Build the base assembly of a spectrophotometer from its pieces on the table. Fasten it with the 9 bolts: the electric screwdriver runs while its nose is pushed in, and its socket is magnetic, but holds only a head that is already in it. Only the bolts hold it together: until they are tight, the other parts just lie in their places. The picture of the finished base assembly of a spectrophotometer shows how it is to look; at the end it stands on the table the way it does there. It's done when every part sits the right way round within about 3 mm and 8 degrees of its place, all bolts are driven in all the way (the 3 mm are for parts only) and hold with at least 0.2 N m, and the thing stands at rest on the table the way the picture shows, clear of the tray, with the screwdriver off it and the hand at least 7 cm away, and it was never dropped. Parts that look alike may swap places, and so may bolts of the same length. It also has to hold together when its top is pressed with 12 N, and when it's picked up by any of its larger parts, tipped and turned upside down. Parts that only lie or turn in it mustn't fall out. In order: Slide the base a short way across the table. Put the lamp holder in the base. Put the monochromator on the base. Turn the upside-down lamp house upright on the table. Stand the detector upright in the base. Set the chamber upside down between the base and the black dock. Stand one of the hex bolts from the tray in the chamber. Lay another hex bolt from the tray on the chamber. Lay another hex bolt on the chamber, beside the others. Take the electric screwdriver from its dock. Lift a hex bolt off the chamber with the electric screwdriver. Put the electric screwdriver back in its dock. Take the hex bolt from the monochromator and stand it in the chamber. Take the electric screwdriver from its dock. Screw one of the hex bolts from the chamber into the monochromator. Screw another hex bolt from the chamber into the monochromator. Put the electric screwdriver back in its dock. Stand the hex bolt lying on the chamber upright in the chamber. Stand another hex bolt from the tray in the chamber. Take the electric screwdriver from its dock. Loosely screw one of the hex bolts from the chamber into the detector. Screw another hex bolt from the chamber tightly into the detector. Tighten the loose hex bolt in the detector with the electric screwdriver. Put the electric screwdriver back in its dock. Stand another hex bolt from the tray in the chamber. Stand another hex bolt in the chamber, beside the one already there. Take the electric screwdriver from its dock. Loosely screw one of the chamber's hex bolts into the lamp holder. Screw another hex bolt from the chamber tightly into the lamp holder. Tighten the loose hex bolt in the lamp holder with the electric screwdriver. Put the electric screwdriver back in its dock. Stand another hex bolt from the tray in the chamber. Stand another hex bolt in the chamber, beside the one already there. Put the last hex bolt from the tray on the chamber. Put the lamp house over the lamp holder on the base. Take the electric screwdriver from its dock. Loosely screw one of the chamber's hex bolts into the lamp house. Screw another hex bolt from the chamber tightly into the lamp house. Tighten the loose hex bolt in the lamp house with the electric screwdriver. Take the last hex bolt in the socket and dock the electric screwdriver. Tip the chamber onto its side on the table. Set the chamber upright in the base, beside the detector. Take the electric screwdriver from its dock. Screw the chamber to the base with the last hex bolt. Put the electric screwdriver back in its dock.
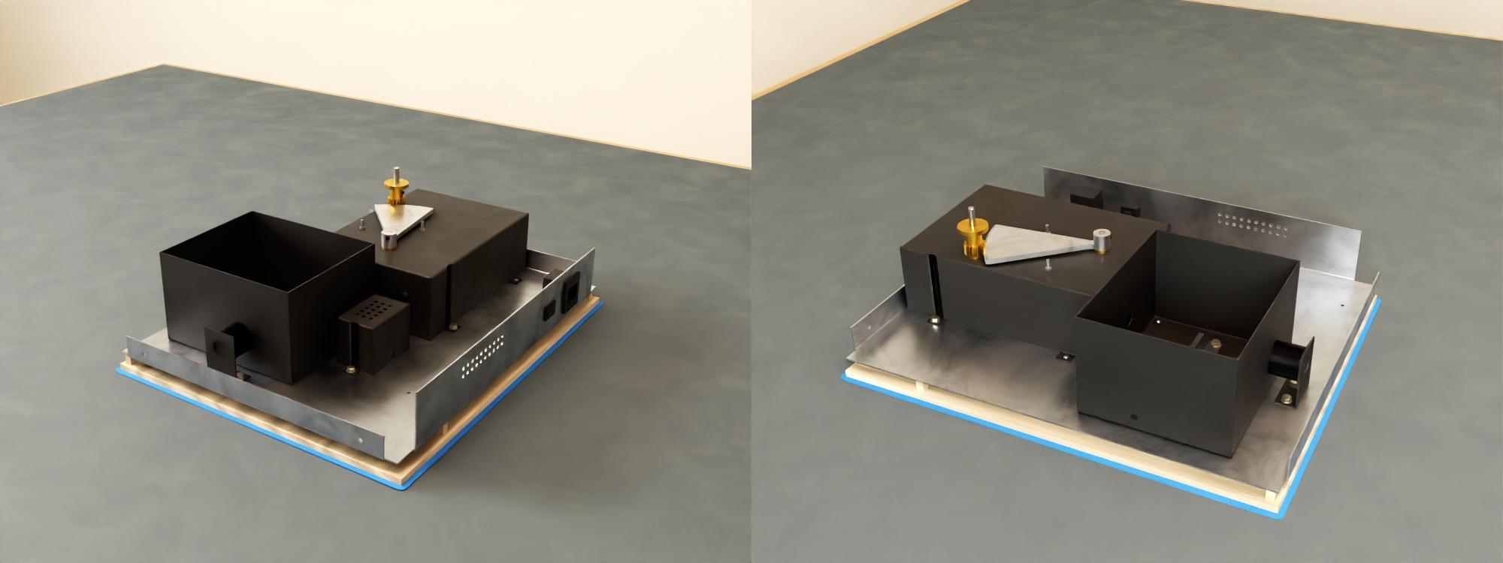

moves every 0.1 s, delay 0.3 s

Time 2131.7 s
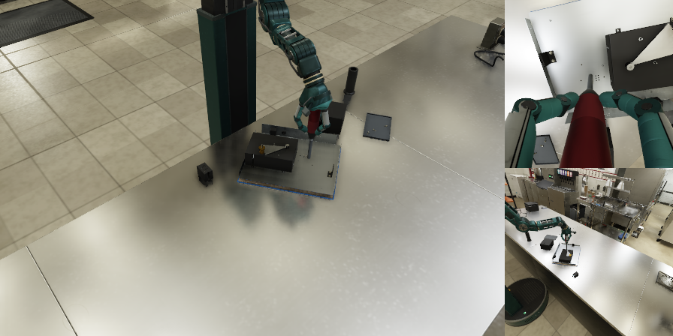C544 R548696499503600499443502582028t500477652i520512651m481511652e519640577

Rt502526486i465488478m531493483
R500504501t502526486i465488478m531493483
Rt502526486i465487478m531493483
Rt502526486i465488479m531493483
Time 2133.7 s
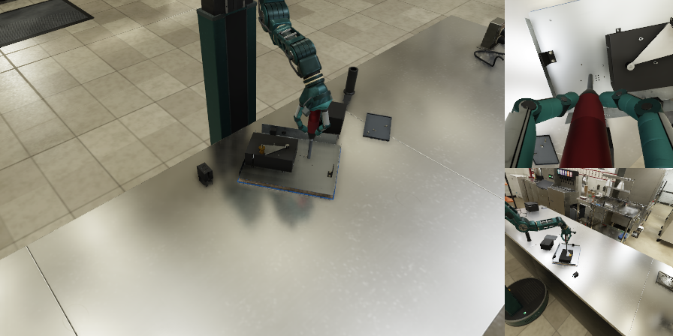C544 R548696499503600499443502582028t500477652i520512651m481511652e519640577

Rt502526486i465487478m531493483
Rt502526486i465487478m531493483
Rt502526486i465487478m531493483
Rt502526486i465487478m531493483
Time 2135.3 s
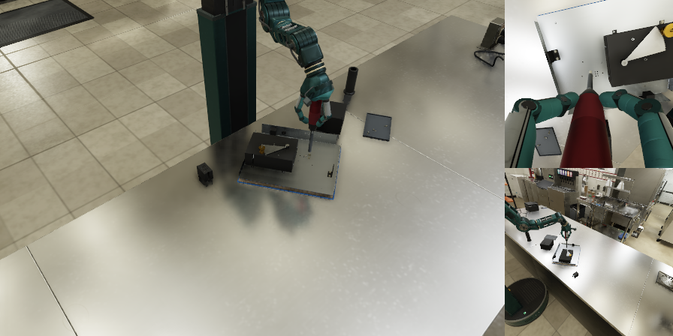C544 R548687499502600500443502582028t500477652i520512651m481511652e519639577

Rt502526486i465487478m531493483
Rt502526486i465487478m531493483
Rt502526486i465487478m531493483
Rt502526486i465487478m531493483
Rt502526486i465487478m531493483
Rt502526486i465487478m531493483
Rt502526486i465487478m531493483
Rt502526486i465487478m531493483
Rt502526486i465487478m531493483
Rt502526486i465487478m531493483
Rt502526486i465487478m531493483
Rt502526486i465487478m531493483
Rt502526486i465487478m531493483
Rt502526485i465487478m531493483
Rt502526485i465487478m531493483
Rt502526485i465487478m531493483
Rt502526486i465487479m531493484
Rt502526486i465487479m531493483
Rt502526486i465487478m531493483
Rt502526486i465486478m531493483
Rt502526486i465486478m531493483
Rt502526486i465486478m531493483
Rt502526486i465486478m531493483
Rt502526486i465486478m531493483
Rt502526486i465486478m531493483
Rt502526486i465486478m531493483
Rt502526486i465486478m531493483
Rt502526486i465486478m531493483
Rt502526486i465486478m531493483
Rt502526486i465486478m531493483
Rt502526486i465486478m531493483
Rt502526486i465486478m531493483
Rt502526486i465486478m531493483
R500498501t502526486i465486478m531493483
R501496506t502526486i465486478m531493483
R503494512t502526486i465486478m531493483
R504493516t502526486i465486478m531493483
R504493516t502526486i465486478m531493483
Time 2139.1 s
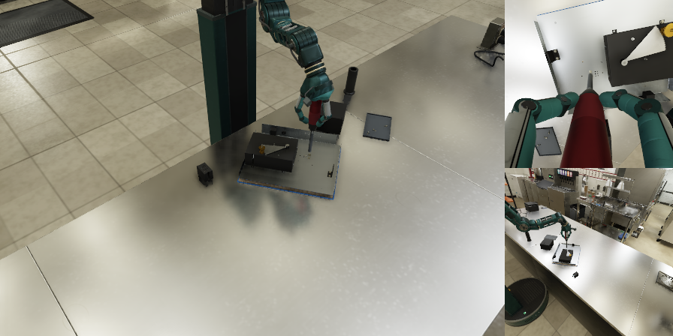C544 R548687499502600500443502582028t500477652i520512651m481511652e519640578

R502495511t502526486i465486478m531493483
Rt502526486i465486478m531493483
R500499500t502526486i465486478m531493483
Rt502526486i465486478m531493483
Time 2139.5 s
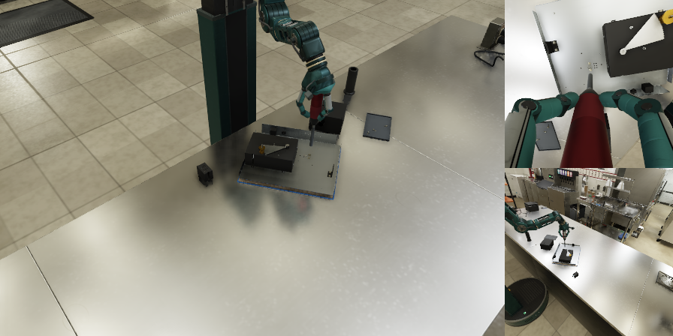C544 R550685505502600499443502582028t500477652i520512651m481511652e519642582

Rt502526486i465486478m531493483
Rt502526486i465486478m531493483
Rt502526486i465486478m531493483
Rt502526486i465486478m531493483
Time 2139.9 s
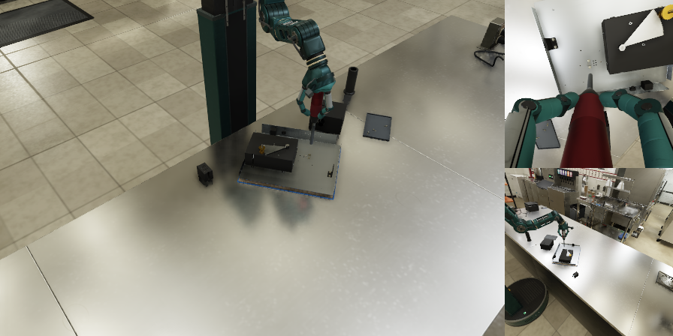C544 R550685505502600500443502582028t500477652i520512651m481511652e519642582

Rt502526486i465486478m531493483
Rt502526486i465486478m531493483
Rt502526485i465486478m531493483
Rt502526485i465486478m531493483
Rt502526486i465486478m531493483
Rt502526486i465486478m531493483
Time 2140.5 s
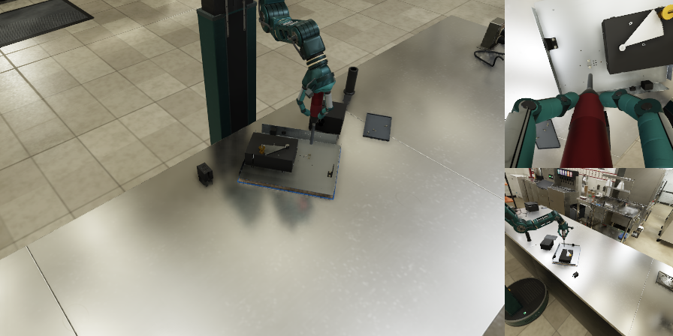C544 R550685506502600500443502582028t500477652i520512651m481511652e519642582

Rt502526486i465486478m531493483
Rt502526485i465486478m531493483
Rt502526485i465486478m531493483
Rt502526485i465486478m531493483
Rt502526485i465486478m531493483
Rt502526485i465486478m531493483
Rt502526485i465486478m531493483
Rt502526486i465486478m531493483
Rt502526486i465486478m531493483
Rt502526485i465486478m531493483
Rt502526485i465486478m531493483
Rt502526485i465486478m531493483
Rt502526485i465486478m531493483
Rt502526485i465486478m531493483
Rt502526485i465486478m531493483
Rt502526485i465486478m531493483
Rt502526485i465486478m531493483
Rt502526485i465486478m531493483
Rt502526485i465486478m531494483
Rt502526485i465486478m531494483
Rt502526485i465486478m531494483
Rt502526485i465486478m531494483
Rt502526485i465486478m531494483
Rt502527485i465486478m531494483
Rt502527485i465486478m531494483
Rt502526485i465486478m531494483
Rt502526485i465486478m531494483
Rt502526485i465486478m531494483
Rt502527485i465486478m531494483
Rt502527486i465486478m531494484
Rt502526485i465486478m531494483
Rt502526485i465486478m531494483
Rt502527485i465486478m531494483
Rt502527486i465486478m531494484
Rt502527485i465486478m531494483
Rt502526485i465486478m531494483
Rt502527485i465486478m531494483
Rt502527485i465486478m531494483
Rt502527485i465486478m531494483
Rt502527485i465486478m531494483
Rt502527485i465486478m531494483
Rt502527485i465486478m531494483
Rt502527485i465486478m531494483
Rt502527485i465486478m531494483
Rt502527485i465486478m531494483
Rt502527485i465486478m531494483
Rt502527485i465486478m531494483
Rt502527485i465486478m531494483
Rt502527485i465486478m531494483
Rt502527485i465486478m531494483
Rt502527485i466486478m531494483
Rt502527485i466486478m531494483
Rt502527485i465486478m531494483
Rt502527486i465485478m531494484
Rt502527485i465486478m531494483
Rt502527485i466486478m531494483
Rt502527485i466486478m531494483
Rt502527486i465485478m531494484
Rt502527486i465485478m530494484
Rt502527485i465485478m531494483
R500493500t502527485i465485478m531494483e500495500
R500485500t502527485i465485478m531494483e500487500
R500478500t502527485i466485478m530494483e500479500
R500478501t502527485i466485478m530494483e500478501
R500482501t502527486i465485478m530494484e500481501
R500490501t502527486i465485478m530494484
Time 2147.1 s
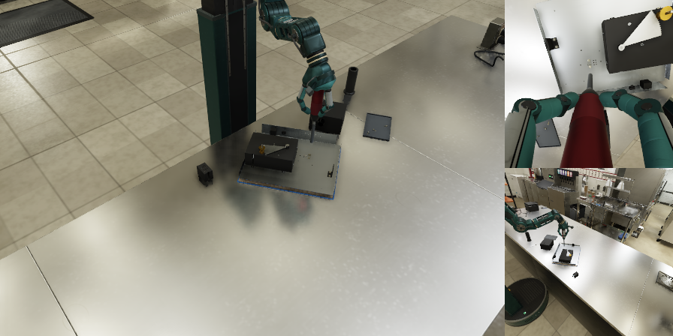C544 R550681505502600500443502582028t500477652i520512651m481511652e519637582

Rt502527486i465485478m530494484
Rt502527485i466485478m530494483
Rt502527485i465485478m530494483
Rt502527486i465485478m530494484
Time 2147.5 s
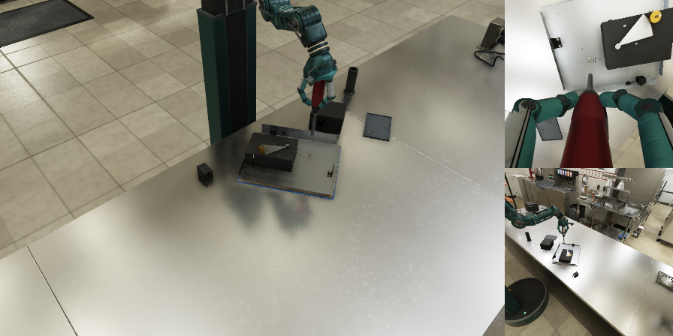C544 R550675506502600500443502582028t500477652i520512651m481511652e519632582

Rt502527486i465485478m530494484
Rt502527485i466485478m530494484
Rt502527485i466485478m530494484
Rt502527485i465485478m530494484
Rt502527486i465485478m530494484
Rt502527486i465485478m530494484
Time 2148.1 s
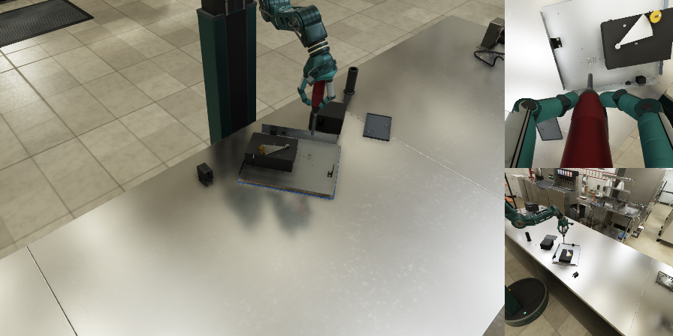C544 R550675506502600500443502582028t500477652i520512651m481511652e519632582

Rt502527485i466485478m530494484
Rt502527485i466485478m530494484
Rt502527485i465485478m530494484
Rt502527486i465485478m530494484
Rt502527485i465485478m530494484
Rt502527485i466485478m530494484
R500498502500499500500t502527485i466485478m530494484
R504498508500496500500t502527485i466485478m530494484
R508498516500492500500t502527485i465485478m530494484
R512497525500487500500t502527485i465485478m530494484
R515496531500484500500t502527485i466485478m530494484
R517496534500482501500t502527485i466485478m530494484
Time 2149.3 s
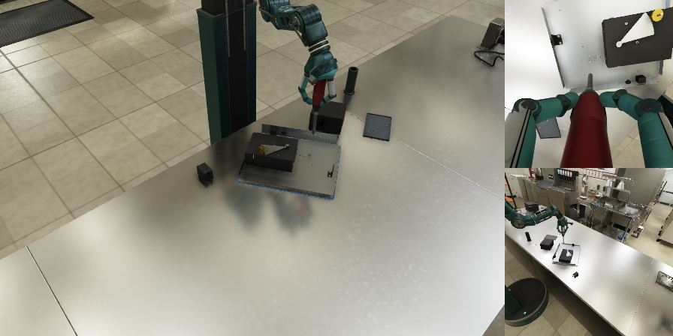C544 R551675509502600500438502579028t500477652i520512651m481511652e519633584

R518496536500481501500t502527485i466485478m530494484
R518495536501481500500t502527485i465485478m530494484
R517496536501482500500t502527485i465485478m530494484
R518496536501481500500t502527485i465485478m530494484
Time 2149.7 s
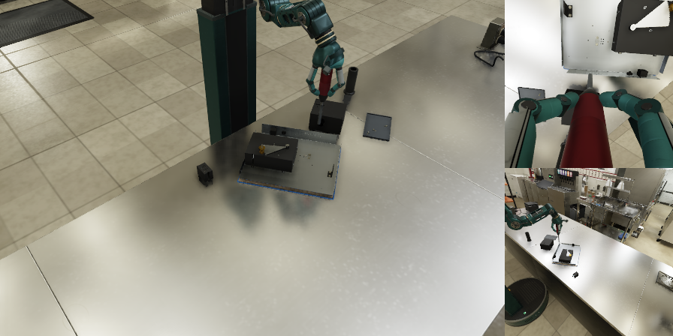C544 R559673523501600500420501560028t500477652i520512651m481511652e519636592

R518496537501481500500t502527485i466485478m530494484
R518496536501481500500t502527485i466485478m530494484
R517496536500482500500t502527485i465485478m530494484
R517495536500482500500t502527485i465485478m530494484
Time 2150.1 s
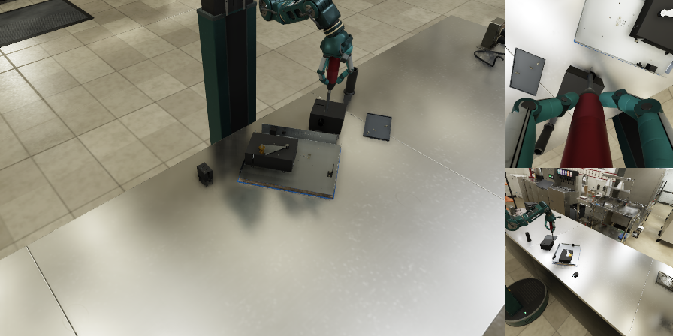C544 R567672538501600501406501535028t500477652i520512651m481511652e520638598

R517495535501481500500t502527485i465485478m530494484
R517496535501481500500t502527485i465485478m530494484
R517496536501481500500t502527485i465485478m530494484
R518495536501481500500t502527485i465485478m530494484
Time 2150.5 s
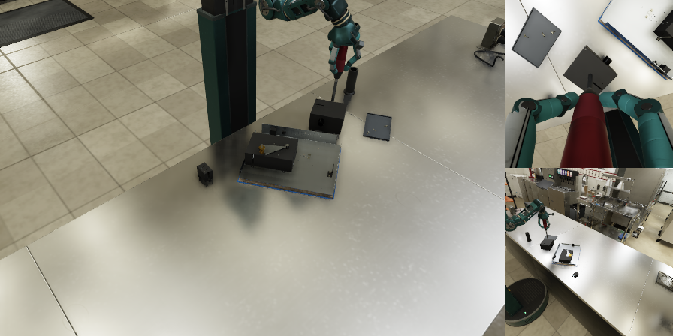C544 R575670554500600501400500508028t500477652i520512651m481511652e520639603

R518495535501482500500t502527485i465485478m530494484
R518495536501482500500t502527485i465485478m530494484
R518496536500481500500t502527485i466485478m530494484
R517496536500481500500t502527485i465485478m530494484
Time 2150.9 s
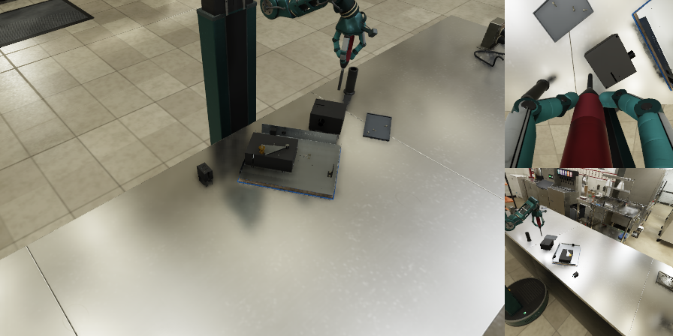C544 R583669569499600501402500480028t500477652i520512651m481511652e522639605

R516496536501482499500t502527485i465485478m530494484
R516496536501482499500t502527485i465485478m530494484
R517496535501481500500t502527485i466485478m530494484
R517495535501481500500t502527485i466485478m530494484
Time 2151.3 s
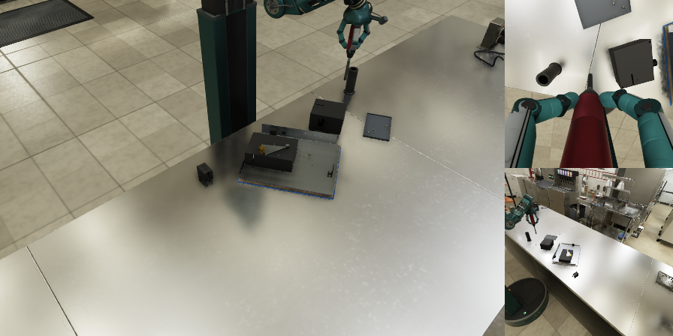C544 R591668584499600501411500454028t500477652i520512651m481511652e525639607

R516496535500482500500t502527485i465485478m530494484
R515496532500484499500t502527485i465485477m530494484
R512498527501486499500t502527485i465485478m530494484
R507503518501491500500t502527485i466485478m530494484
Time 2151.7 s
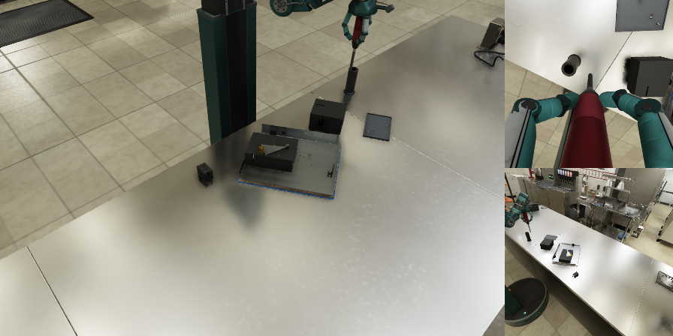C544 R599667599499600500428499431028t500477652i520512651m481511652e531637609

R503507509501495500500t502527485i466485478m530494484
R501505503t502527485i465485478m530494484
Rt502527485i465485478m530494484
Rt502527485i466485478m530494484
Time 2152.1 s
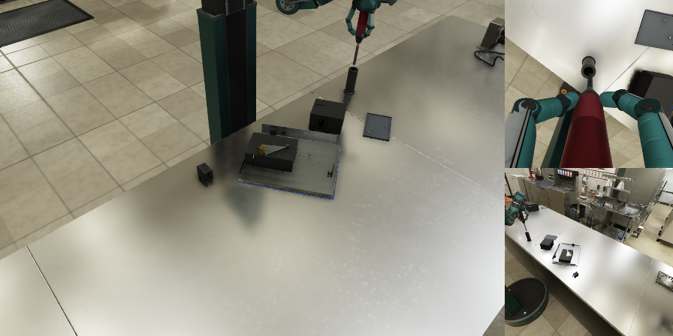C544 R603668608499600501439500421028t500477652i520512651m481511652e534637610

Rt502527485i466485478m530494484
Rt502527485i466485478m530494484
Rt502527485i465484478m530494484
Rt502527485i465484478m530494484
Rt502527485i466485478m530494484
Rt502527485i466485478m530494484
Rt502527485i466485478m530494484
Rt502527485i466485478m530494484
Rt502527485i466485478m530494484
Rt502527485i466485478m530494484
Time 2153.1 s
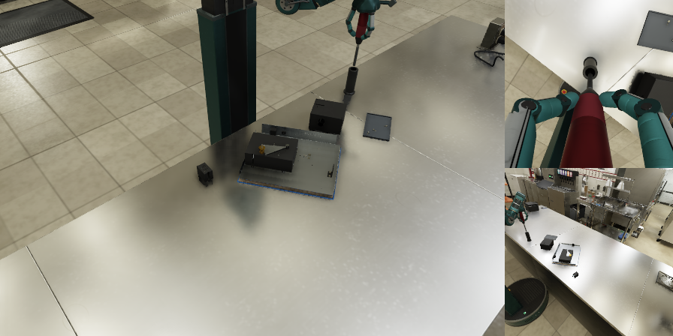C544 R603669608499600501439501421028t500477652i520512652m481511652e534637610

Rt502527485i466485478m530494484
Rt502527485i466485478m530494484
Rt502527485i466484478m530494484
Rt502527485i466484478m530494484
Rt502527485i466485478m530494484
Rt502527485i466485478m530494484
Rt502527485i466484478m530494484
Rt502527485i466484478m530494484
Rt502527485i466484478m530494484
Rt502527485i466484478m530494484
Rt502527485i466484478m530494484
Rt502527485i466484478m530494484
Rt502527485i466484478m530494484
Rt502527485i466484478m530494484
Rt502527485i466484478m530494484
Rt502527485i466484478m530494484
Rt502527485i466484478m530494484
Rt502527485i466484478m530494484
Rt502527485i466484478m530494484
Rt502527485i466484478m530494484
Rt502527485i466484478m530494484
Rt502527485i466484478m530494484
Rt502527485i466484478m530494484
Rt502527485i466484478m530494484
Rt502527485i466484478m530494484
Rt502527485i466484478m530494484
R500504500t502527485i466484478m530494484
R500513500t502527485i466484478m530494484
R500526500t502527485i466484478m530494484
R500537500t502527485i466484478m530494485
R500542500t502527485i466484478m530494485
R499542500t502527485i466484478m530494485
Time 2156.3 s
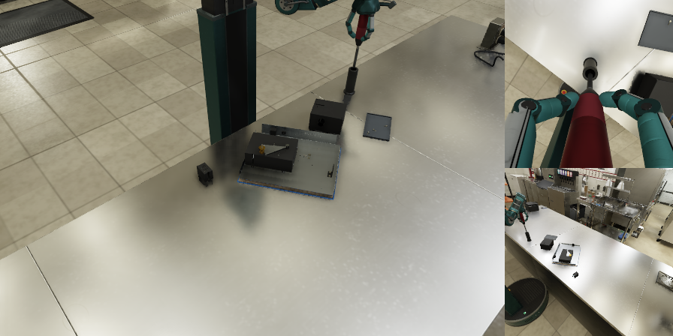C544 R603673608499600501439500421028t500477652i520512651m481511652e532637611

R500535500500500499500t502527485i466484478m530494484
R500524500t502527485i466484478m530494484
R500515500t502527485i466484478m530494485
R499511500t502527485i466484478m530494485
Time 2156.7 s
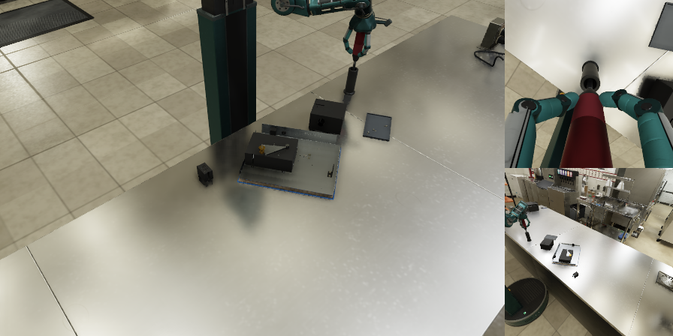C544 R603691608499600501439500421028t500477652i520512652m481511652e530638612

R499507500t502527485i466484478m530494485
Rt502527485i466484478m530494484
Rt502527485i466484478m530494484
Rt502527485i466484478m530494484
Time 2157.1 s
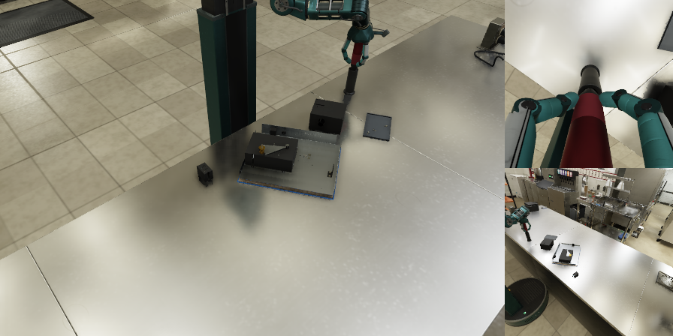C544 R603698608499600501439501421028t500477652i520512651m481511652e529638612

Rt502527485i467484479m530494485
R500500501t501520491i475489487m521494490
Rt500506498i492496497m507499498
Rt500499500i501500500m499500500
Rt500499500
Rt500498500i501501500m499501500
Ri501501500m498501500
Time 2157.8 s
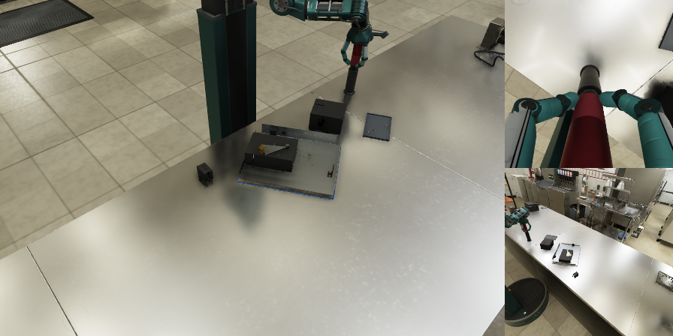C544 R603698608500600501439501421030t500476652i521512652m481511652e529638612

Rt500494500i505503500m493504500
Rt500494500i506503500m493504500
hold
Ri502501500
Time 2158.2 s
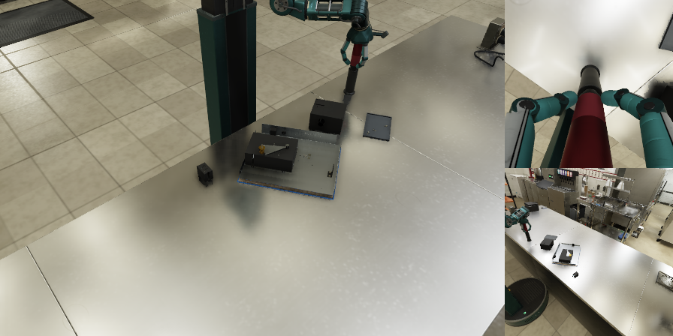C544 R603698608500600501439501421035t500474652i523513652m478512652e529638612

Rt500497500i502501500m497502500
Rt500493500i505503500m495503500
Rm495503500
hold
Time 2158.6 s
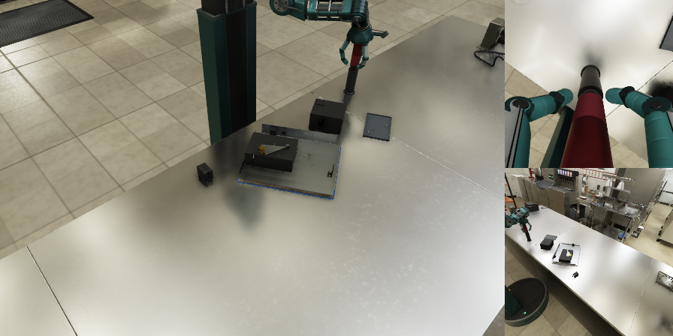C544 R603698608500600501439501421048t500468652i528516652m472516652e529638612

hold
hold
hold
hold
hold
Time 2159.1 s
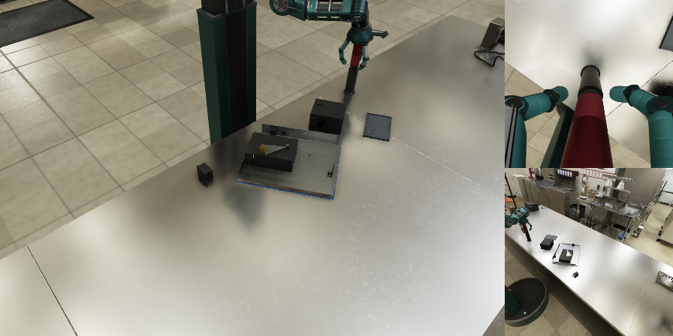C544 R603698608500600501439501421060t500462652i533519652m467519652e529638612

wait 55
R500496500
R500491500
R500483499
R500476499
R500466499
R500458500
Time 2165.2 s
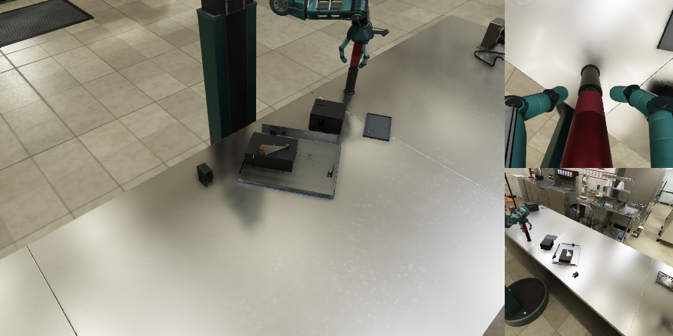C544 R603694608500600501439501421060t500462652i533519652m467519652e529638612

R500455499
R501457499
R501465499
R501475500
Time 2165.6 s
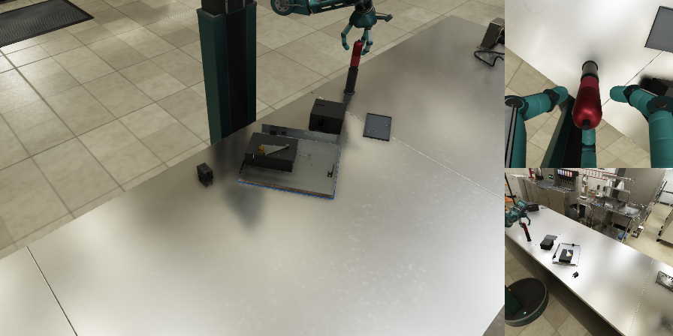C544 R603678607500600501439501421060t500462652i533519652m467519652e531638611

R500486500
R500495500
hold
hold
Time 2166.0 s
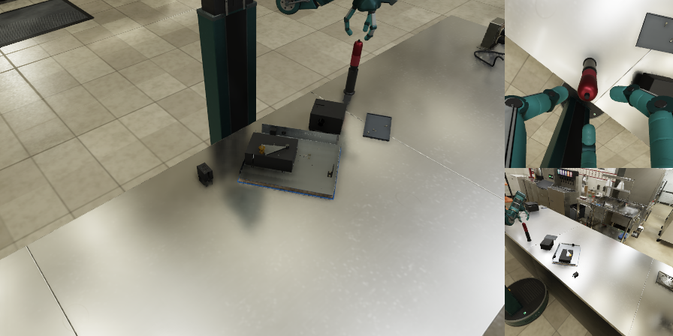C544 R603666607500600501439501421060t500462652i533519652m467519652e535636610

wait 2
Rt500494502i505503502m495503502
Rt500480504i517510504m483510504
Rt500465502i529517502m470517502
Rt500462498i532519498m466519498
Rt500475497i525514496m475514496
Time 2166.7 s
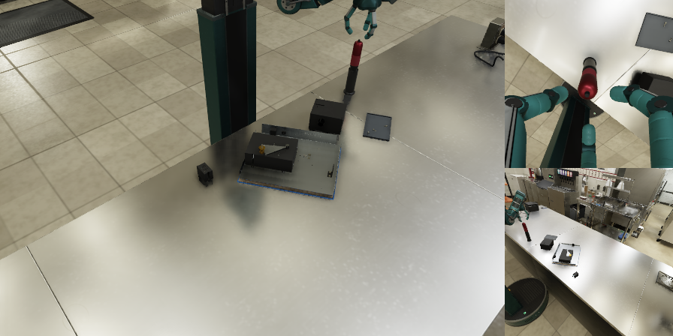C544 R603666607500600501439501421066t500459654i536521653m464521654e535636610

Rt500486497
Rt500494498
hold
hold
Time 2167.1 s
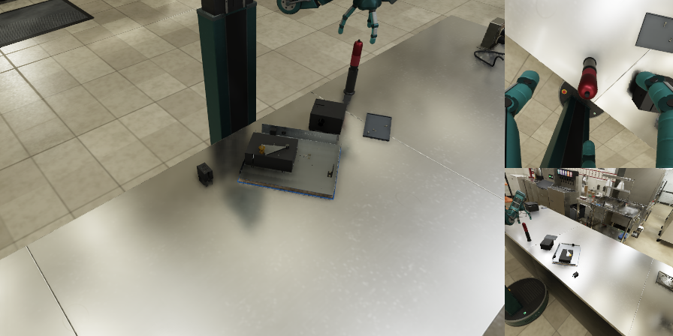C544 R603666607500600501439501421145t500419653i570540653m430541653e535636610

Rt500501500
hold
hold
hold
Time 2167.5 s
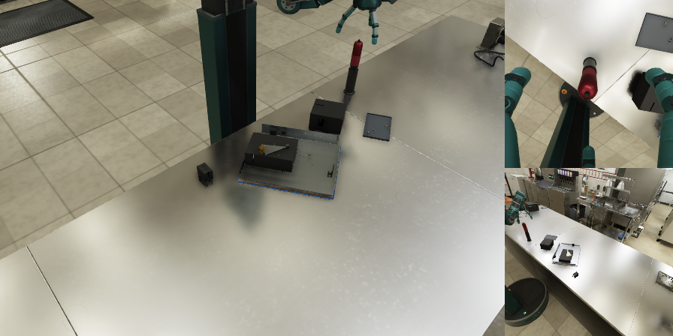C544 R603666607500600501439501421148t500415652i573542652m427542653e535636610

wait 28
Rt500501500i499500500
R502501497498497499500t500502501i498499501m502499501
R506504492495492497500t500509503i490494504m510494504
R511507486490486496500t500517504i479488505m521488505
R516510480486481495500t500527504i465480504m535480504
R518512476483477494500
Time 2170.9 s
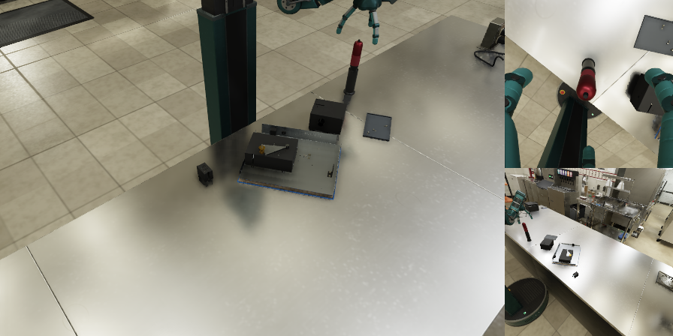C544 R604667606501600498443499418146t500419653i570540653m430541654e536636610

R519514473482475493500t500522499i472484497m528484497
R519514471482473493500t500511497i488493496m512493496
R518514471482472494500t500523492i479488488m521488488
R516513472482472495500t500519492i486492490m514492490
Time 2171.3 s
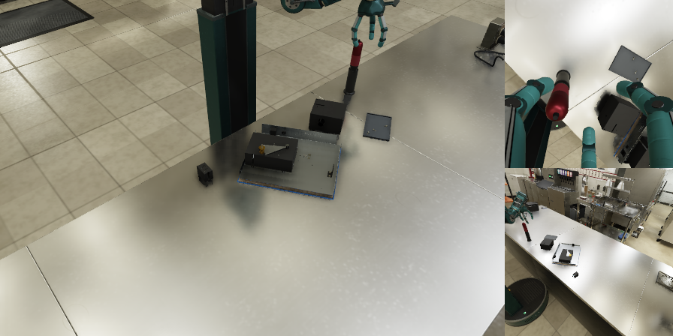C544 R612672595513596477472481406074t500447657i536521657m464521657e539635609

R515513473482472497500t500527490i479488487m521488487
R513512474483471498500t500511495i495497496m505497497
R511512475484470499500t500492499i507504492m494504492
R509512475485470500500t500492494i515509493m485508493
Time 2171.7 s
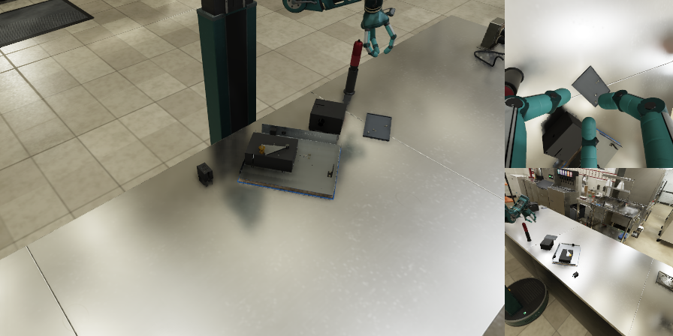C544 R619678582532587462509457410025t500472648i515509645m485509646e541634608

R507510475485470501500t500491493i513507495m488507494
R506509477486470503500t500505492i504502498m496502498
R505509478487470504500t500504497
R503508479487470505500t500498498i495497500m505497500
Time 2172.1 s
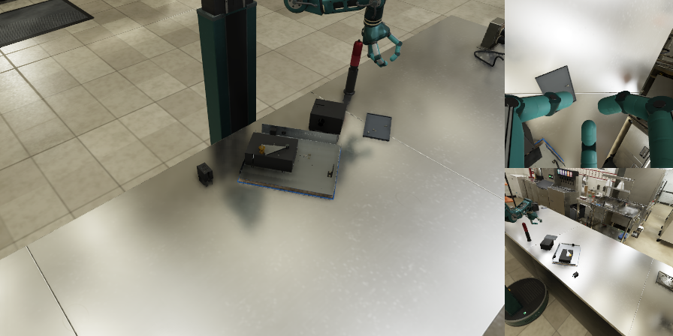C544 R623682571550578461545439435038t500470641i523513637m478513637e541633605

R501507480487470506500t500502499i495497500m505497500
R500505482488469507500t500507499m505497500
R499504484489469508500t500511499i495497500m505497500
R497503485489470509500i495497499m505497499
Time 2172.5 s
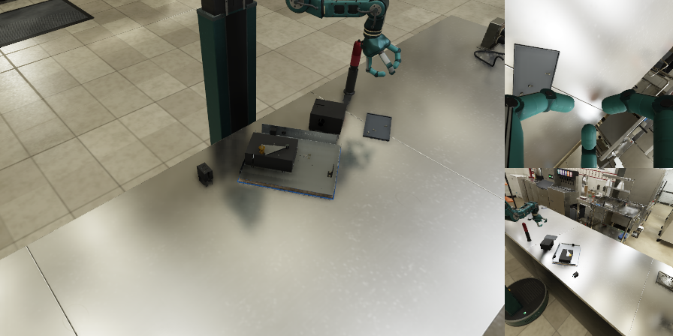C544 R625686562559576472571435474034t500470637i520512637m480512637e544632601

R497502485489470510500i496498500
R496502486490470511500t500503500
R496500486491471512500t500500499i498499499m502499499
R494499487491471513500t500504497i492496495m507496495
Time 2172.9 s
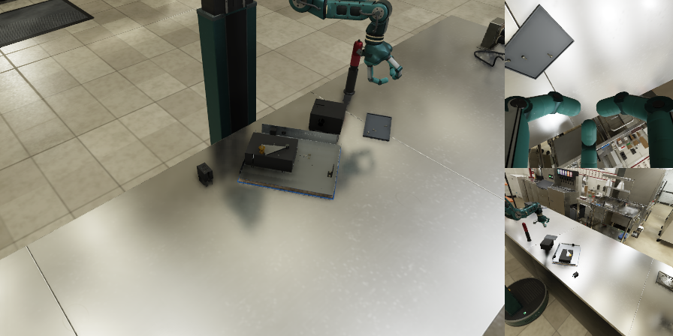C544 R624688555558580487581445519019t500481637i515509636m485508636e546629597

R493497487492471514500t500508495i488493492m511494492
R493497487492471514500t500507496i491495494m509495494
R494497488492471514500t500499503i505503504m495503504
R493496489492471515500
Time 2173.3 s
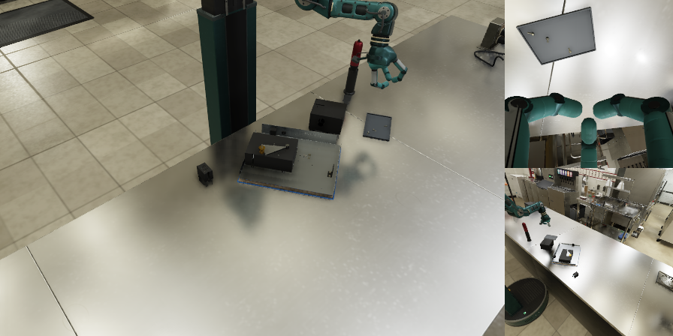C544 R621688550545590500572464559006t500485634i509505633m491505632e551626593

R493495489493472516500i507504504m493504505
R493495490493473516500t500498501
R493496491493474515500
R494497492494478513500
